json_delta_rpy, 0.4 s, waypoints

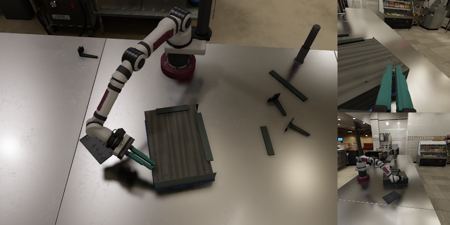R 568 -66 103, 39 86 -33, 91 -40 2, 6. Camera 981 36 1108, -54 -5 -84, -8 100 0

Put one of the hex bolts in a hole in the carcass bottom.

{"arm": {"position": {"x": 0.1, "y": 0.1, "z": -3.2}, "grip": 0.00}}
